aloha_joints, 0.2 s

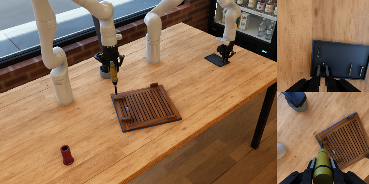R joints 18 5 -29 119 2 56 -101, 264 -115 987, 1 3 -100, 80 61 2, 33. L joints -68 51 -37 99 42 46 99, 387 672 788, -2 1 -100, -100 -2 2, 10. Camera 1337 -752 1770, -64 47 -61, 62 79 -4
[-1.193, 0.883, -0.647, 1.724, 0.731, 0.809, 1.731, 0.11, 0.322, 0.082, -0.499, 2.070, 0.029, 0.977, -1.755, 0.38]

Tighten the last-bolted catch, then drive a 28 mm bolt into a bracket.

[-1.189, 0.885, -0.643, 1.726, 0.734, 0.806, 1.725, 0.02, 0.323, 0.087, -0.499, 2.080, 0.032, 0.962, -1.756, 0.27]
